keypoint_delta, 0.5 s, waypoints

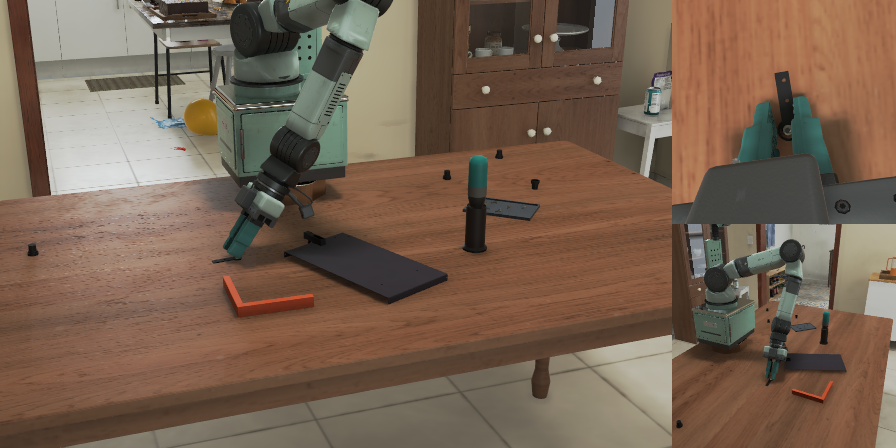R -201 661 1640, -53 81 -24, -41 0 91, 16. Camera 685, 0 35 94, 100 1 0

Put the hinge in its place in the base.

R500501501493500514507500485
